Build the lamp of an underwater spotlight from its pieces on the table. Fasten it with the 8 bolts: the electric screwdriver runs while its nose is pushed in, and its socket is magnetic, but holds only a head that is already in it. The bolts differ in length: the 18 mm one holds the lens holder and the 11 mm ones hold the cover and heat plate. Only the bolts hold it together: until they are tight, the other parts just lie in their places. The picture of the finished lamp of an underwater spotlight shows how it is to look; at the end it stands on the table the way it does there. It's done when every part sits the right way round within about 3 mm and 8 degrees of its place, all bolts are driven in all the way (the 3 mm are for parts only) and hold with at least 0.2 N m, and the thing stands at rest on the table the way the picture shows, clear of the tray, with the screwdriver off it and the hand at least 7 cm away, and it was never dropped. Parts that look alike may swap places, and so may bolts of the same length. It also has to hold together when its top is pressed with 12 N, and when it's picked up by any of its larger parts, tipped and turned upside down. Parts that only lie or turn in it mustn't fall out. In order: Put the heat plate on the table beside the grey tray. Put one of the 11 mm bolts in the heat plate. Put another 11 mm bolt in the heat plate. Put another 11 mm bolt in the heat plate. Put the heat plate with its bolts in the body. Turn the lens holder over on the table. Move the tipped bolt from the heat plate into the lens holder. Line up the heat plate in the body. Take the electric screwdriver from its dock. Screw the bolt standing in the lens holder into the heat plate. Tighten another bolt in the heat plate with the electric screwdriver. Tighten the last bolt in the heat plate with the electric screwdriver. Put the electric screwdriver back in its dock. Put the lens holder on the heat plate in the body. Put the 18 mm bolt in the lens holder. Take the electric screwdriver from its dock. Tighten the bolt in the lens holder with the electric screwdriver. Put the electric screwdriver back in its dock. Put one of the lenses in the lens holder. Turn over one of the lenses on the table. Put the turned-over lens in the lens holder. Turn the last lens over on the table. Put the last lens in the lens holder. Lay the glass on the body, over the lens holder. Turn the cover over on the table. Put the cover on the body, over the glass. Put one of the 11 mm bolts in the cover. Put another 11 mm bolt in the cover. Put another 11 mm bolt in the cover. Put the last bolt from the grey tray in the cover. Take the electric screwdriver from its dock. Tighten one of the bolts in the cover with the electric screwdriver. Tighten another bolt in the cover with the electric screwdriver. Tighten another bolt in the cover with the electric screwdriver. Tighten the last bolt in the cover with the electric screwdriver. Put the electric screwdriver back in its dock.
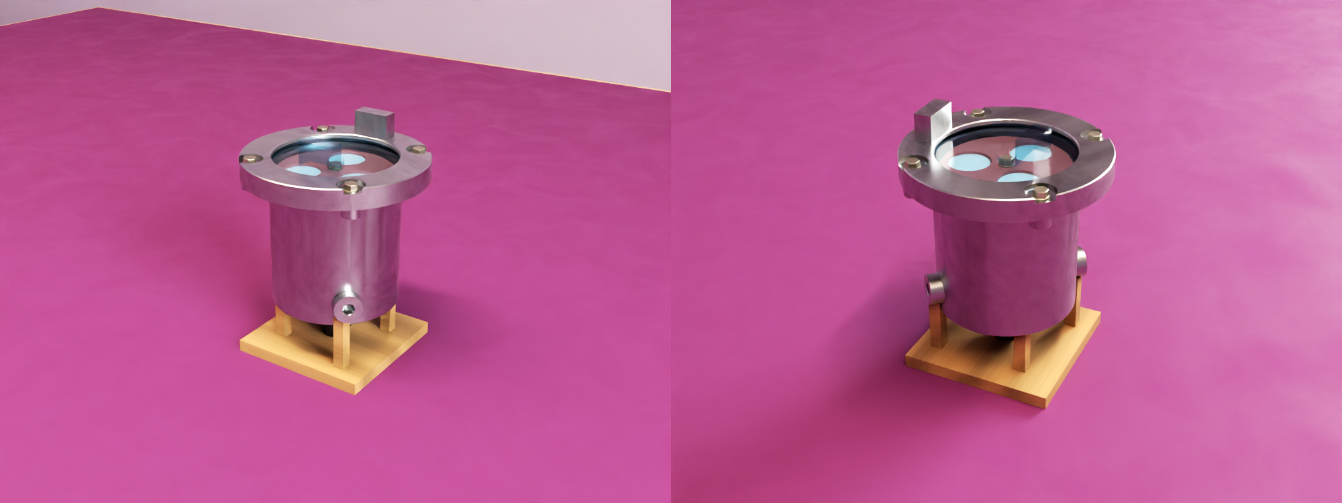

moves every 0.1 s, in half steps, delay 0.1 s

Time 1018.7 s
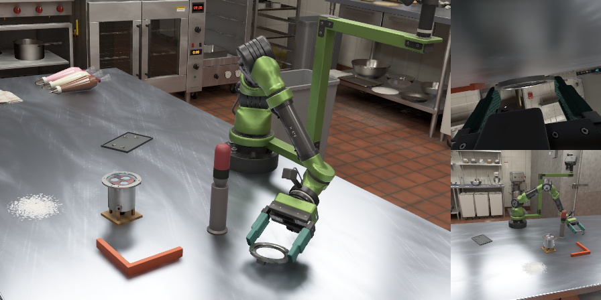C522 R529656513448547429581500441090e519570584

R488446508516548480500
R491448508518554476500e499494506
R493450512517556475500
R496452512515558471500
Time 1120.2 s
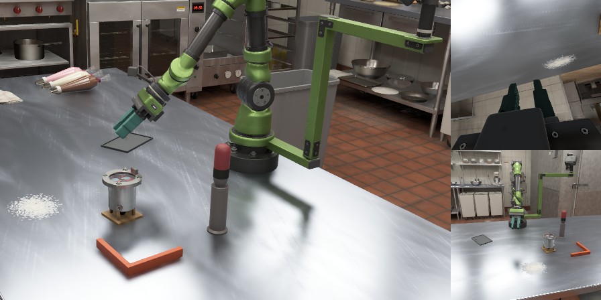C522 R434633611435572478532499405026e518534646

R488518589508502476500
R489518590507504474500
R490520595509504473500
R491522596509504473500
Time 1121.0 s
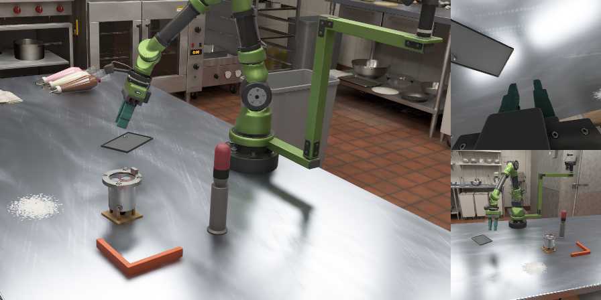C522 R429642652468594490528499404026e505536651

R488534589507504474500e428528506
R488536589507504474500e421536496
R489538586508502476500e419544493
R490536573507502481500
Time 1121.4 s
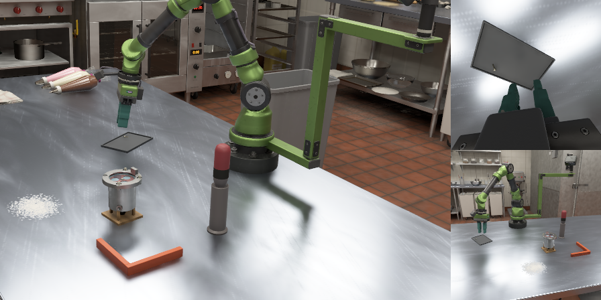C522 R427649673488599496524499403026e489542653

R495534555505502485500e446538501
R498528534
R499520513501500497500e480516494
R498510504502500499500
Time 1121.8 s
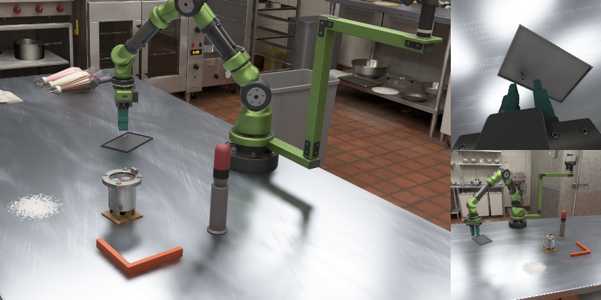C522 R425657685500600499523499403026e476551652

hold
hold
hold
hold
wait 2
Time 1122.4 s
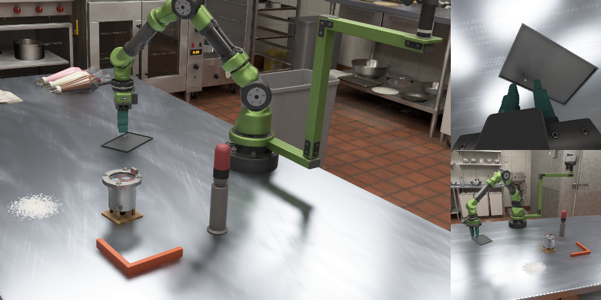C522 R425658686500600500523500403026e475552652

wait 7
R500502500500500500494
R497506499
R494512499500500500486
R494516499
R494518499
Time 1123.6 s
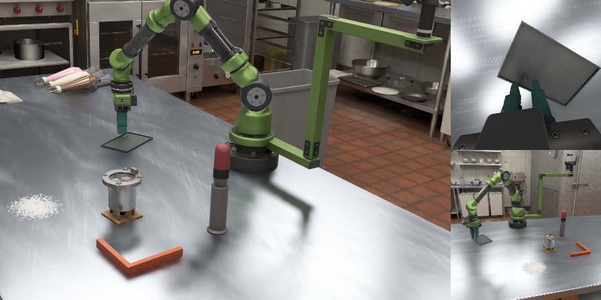C522 R424660685500600500524500403012e474553652

R496516500
R498510501
R500506500
R500506500
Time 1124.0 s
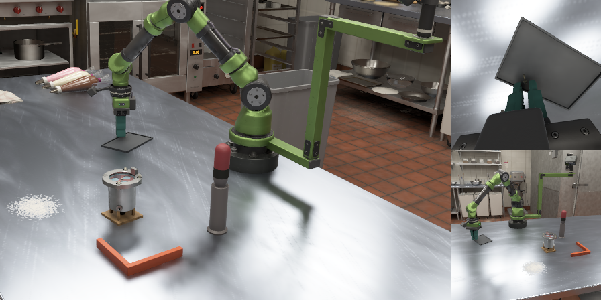C522 R424663685500600500524500403012e472554652

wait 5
R500500500500500500494
hold
hold
hold
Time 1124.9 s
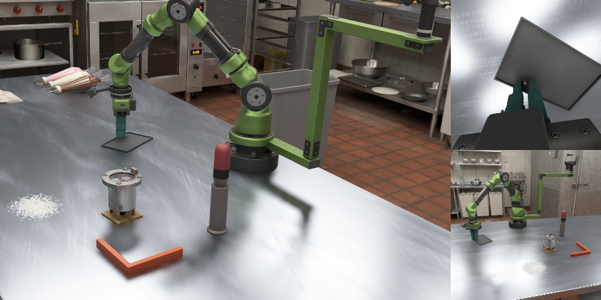C522 R424663685500600500523500403012e472555652

hold
hold
hold
hold
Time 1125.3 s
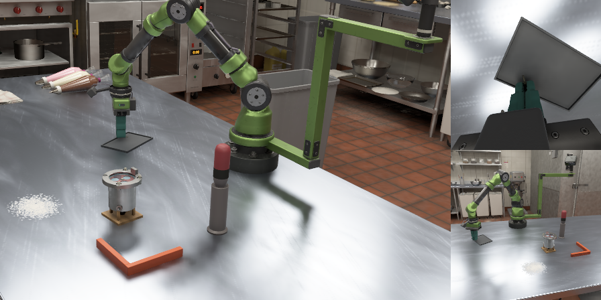C522 R424663685500600500523500403006e472555652

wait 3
R505502497
R512502490
R516502485
R515504483
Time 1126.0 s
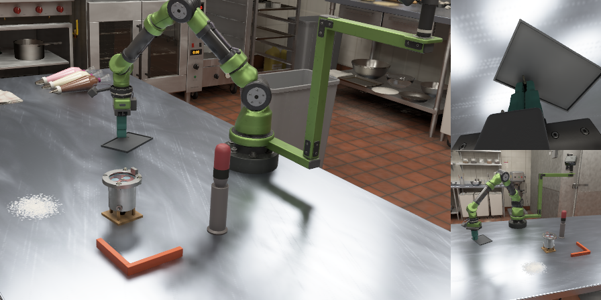C522 R425663685500600500523500403005e473554652

R511506488
R506506494
R500500500500500500500
hold
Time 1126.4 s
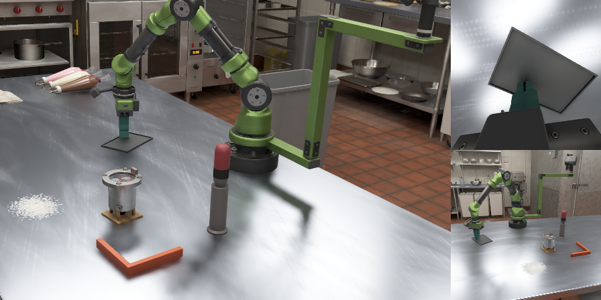C522 R427663682500600500523500403003e474552651

hold
hold
hold
hold
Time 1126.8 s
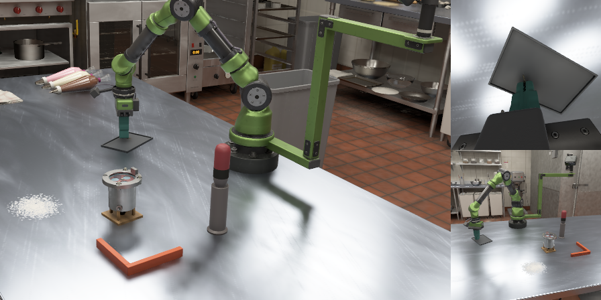C522 R427663683500600500523500403003e474552651

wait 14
R500500500500500500510
hold
hold
hold
hold
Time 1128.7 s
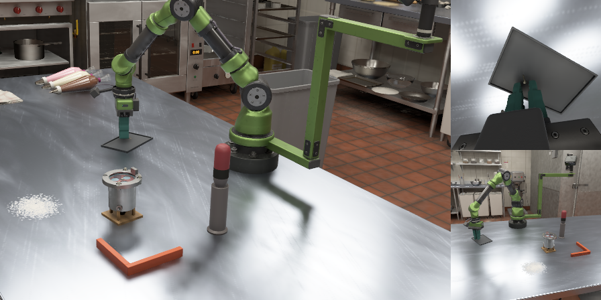C522 R427663683500600500523500403013e474552651

R500498500
R500494500
R500486500
R500478500500500500509
R501476502500498500500
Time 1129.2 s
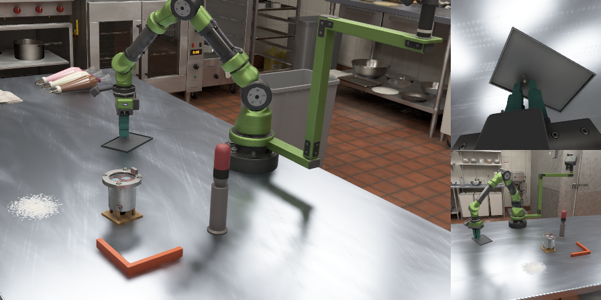C522 R427661683500600500523500403013e475552650

R503480501500498500514
R506488498499498498500
R506498498499498498500
R504506500500498500500
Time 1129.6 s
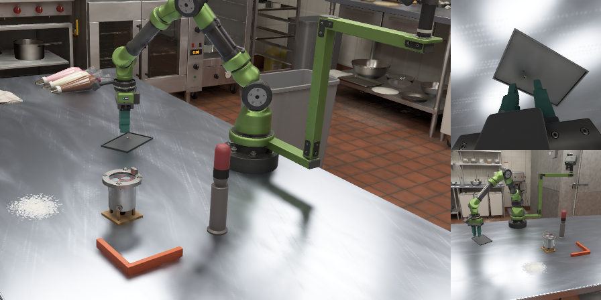C522 R427657683500600500525500403027e477550650

R503510501
R501508502
hold
hold
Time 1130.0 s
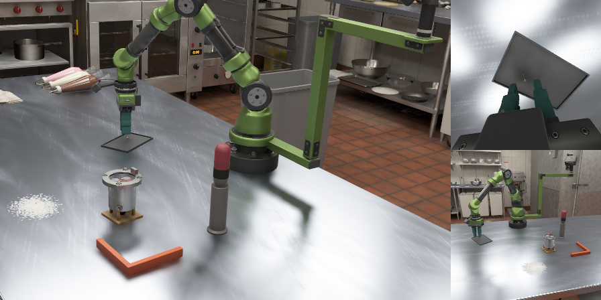C522 R428659683500600500525500403027e477550650

hold
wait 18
R499504498500498500494
R497510499500496500500
R496516500500492500486
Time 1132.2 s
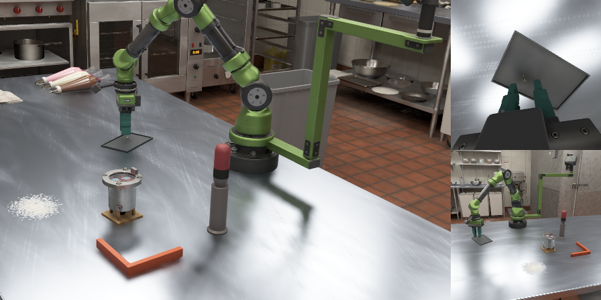C522 R428659682500600500526500404027e477550650

R494520499500492500500
R494520499500494500500
R497516499
R499510498
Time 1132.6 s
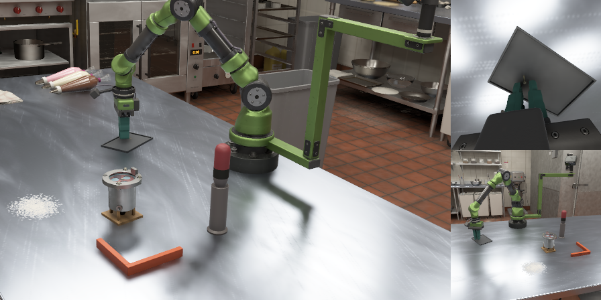C522 R427663682500600500531500405013e474552651

R500508500
hold
hold
hold
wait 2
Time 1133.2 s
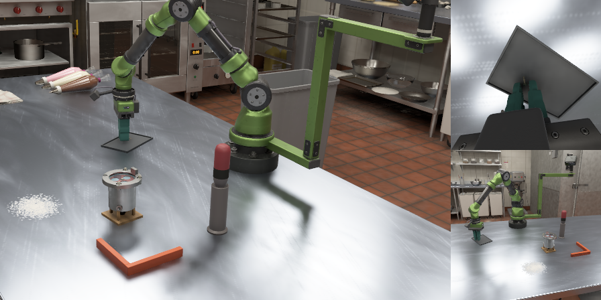C522 R427664682500600500531500405013e473553651

R500502500500500500487
hold
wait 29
R502498499
R502492499
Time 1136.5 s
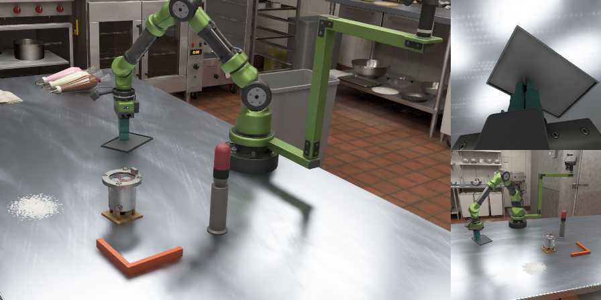C522 R427664682500600500531500405006e473553651

R501480490498496501500
R500470478498490504500
R501464457497480509500
R503462434493470514500
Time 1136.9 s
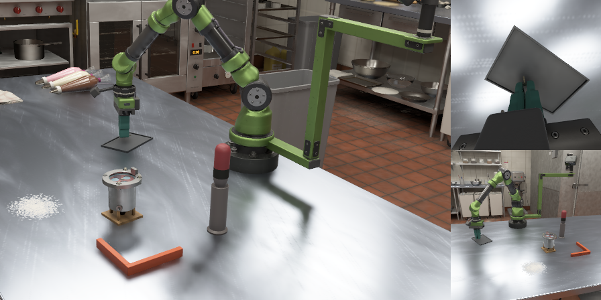C522 R427659679498600498536499407006e479549650

R504466414489464516500
R506470401488460518500
R510472394486456519500
R512472393483456518500
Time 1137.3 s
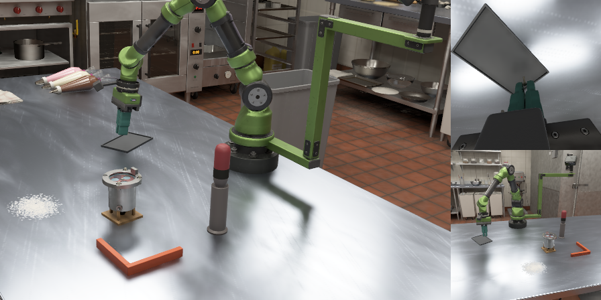C522 R428653662488599490558499419006e488543648

R512472397482456516500
R511470398479456516500
R510470394478456514500
R512470393479456511500
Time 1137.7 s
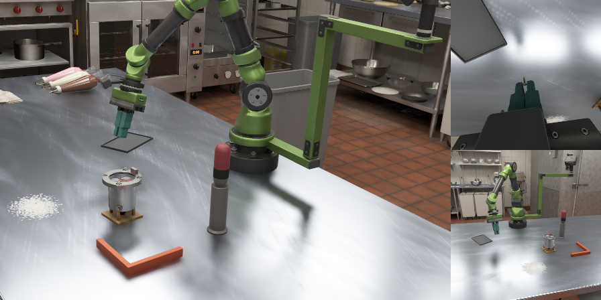C522 R431646639482594472582499443006e497539649

R512470393478456510500
R512470393477456508500
R515472390475456506500
R516474392474458505500
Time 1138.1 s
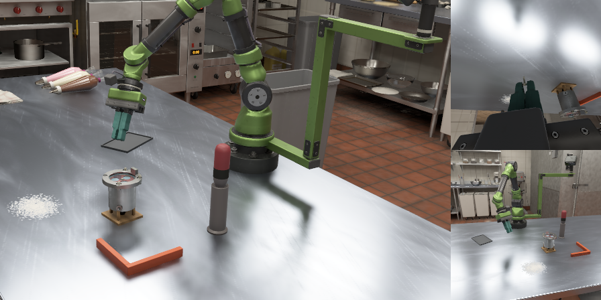C522 R434639612489585449598499478006e497539647

R517472394475458502500e468514499
R517468394476456499500
R518470405477460498500
R516474418479464497500
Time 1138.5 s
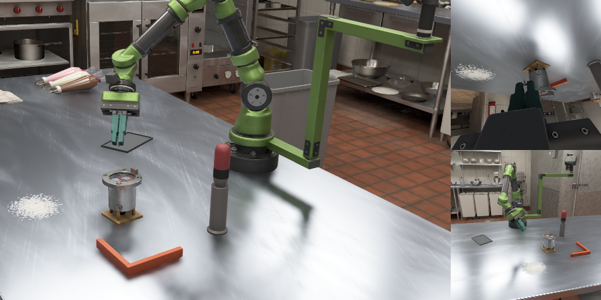C522 R437633591506576435600499507006e492541646

R512480440484474498500
R507486462490484499500
R501492480494492499500
hold
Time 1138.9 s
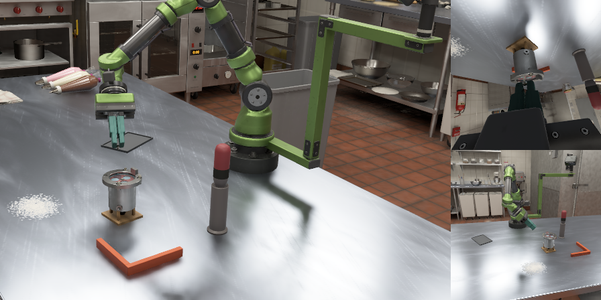C522 R440629577521568429596500528006e486544644

hold
hold
R500500500
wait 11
R499504479
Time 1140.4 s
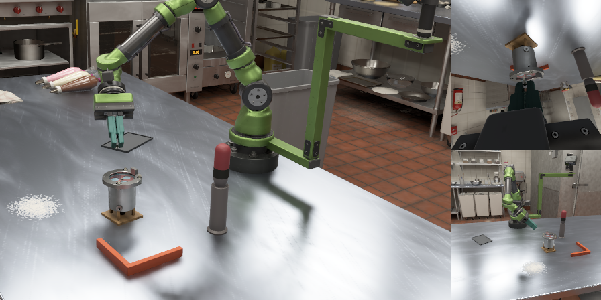C522 R440629576522567429596499529006e485545644

R497508454
R493510433
R489512419
R489514419
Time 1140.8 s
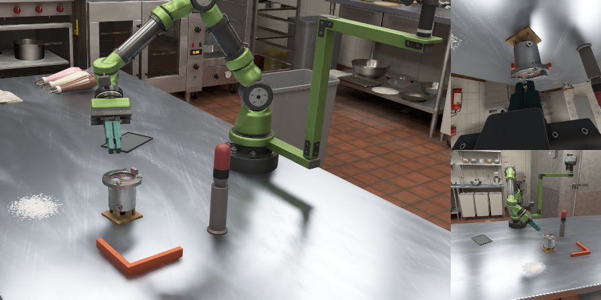C522 R439630567522567429596499529006e482547640

R490516428
R494518454
R498520482
R500516496
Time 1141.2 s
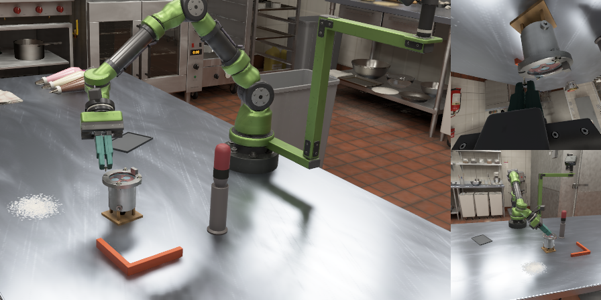C522 R438634553522567429596499529006e477553633

R500510500
hold
R500502500
hold
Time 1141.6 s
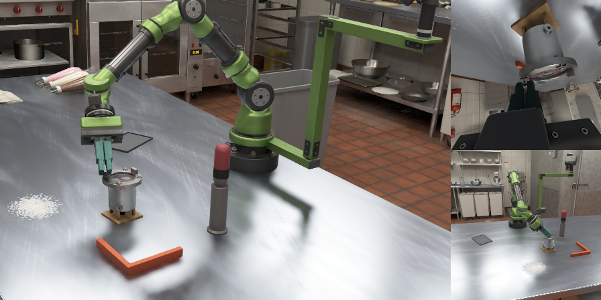C522 R437636552522567429596499529006e476554632

R499500498
R499500498
R502500499
R503500501496500500500
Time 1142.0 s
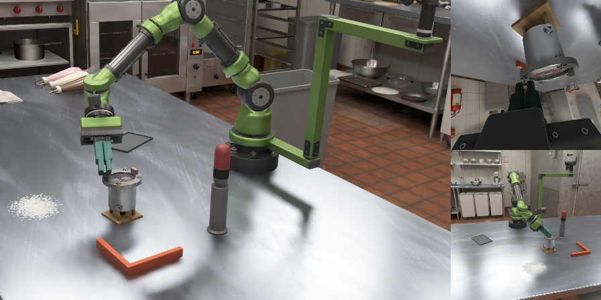C522 R437636552522567429596499529006e476554632

R503500501492500498500
R501500502488500496500
R501498502484500494500
R500500500484500494500
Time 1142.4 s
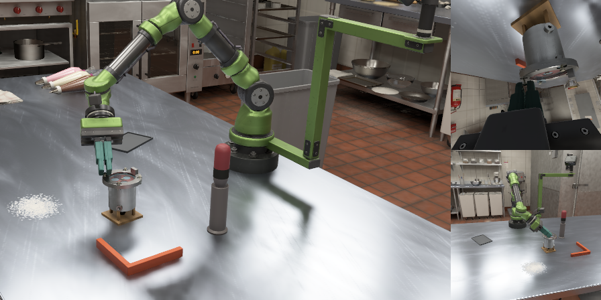C522 R437636552522563425596500529006e474554634

R500500500485498495500
R500500500485500495500
R500500500485500495500
R500500500485500495500
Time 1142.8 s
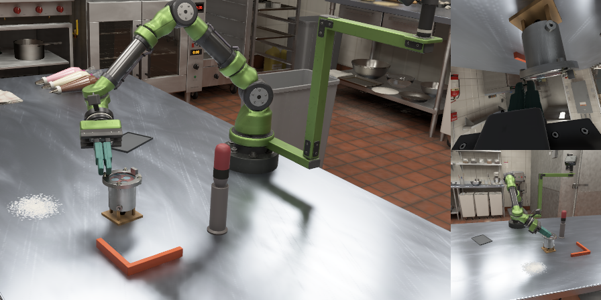C522 R437636553525552419596500529006e470557638

R500500500485500495500
R500500500486500497500
R500500500486500497500
R500500500485500495500
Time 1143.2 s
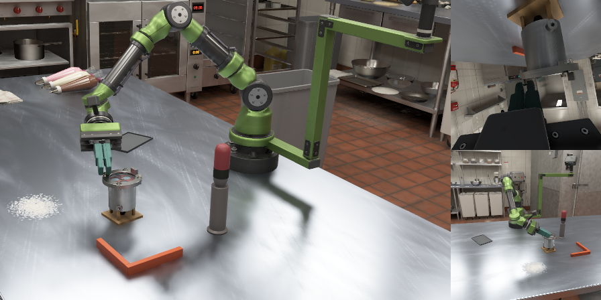C522 R437636553526543413596500529006e467560641

R500500500485500495500
R500500500488500496500
R499500498489500498500
R499500498492500498500
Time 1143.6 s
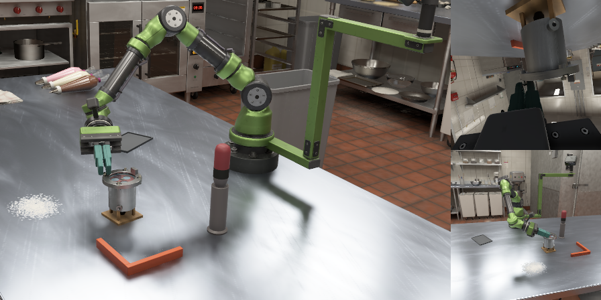C522 R437635554527533409596500529006e464564644

hold
hold
hold
hold
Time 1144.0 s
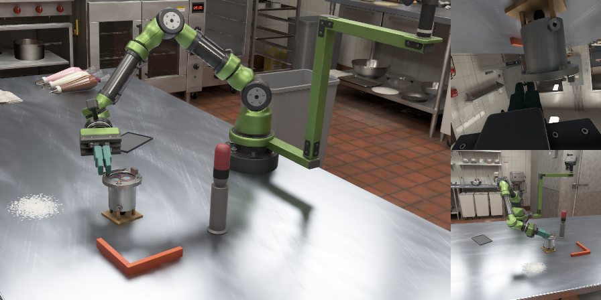C522 R437635554528529408596500529006e462565645

hold
hold
hold
hold
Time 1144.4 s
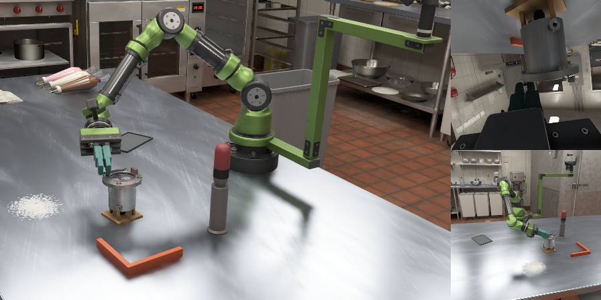C522 R437635554528529408596500529006e462565645

hold
hold
hold
hold
hold
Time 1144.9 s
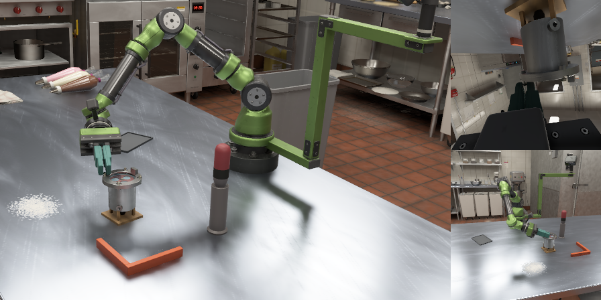C522 R437635554528529408596500529006e462565645

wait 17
R501500497500500500514
R501500497500500500505
hold
hold
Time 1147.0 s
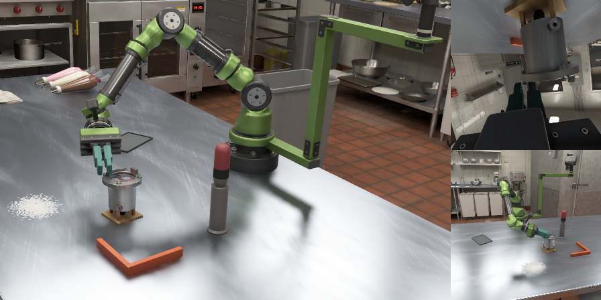C522 R437635554528529408596500529016e462565645

hold
hold
hold
R498498501
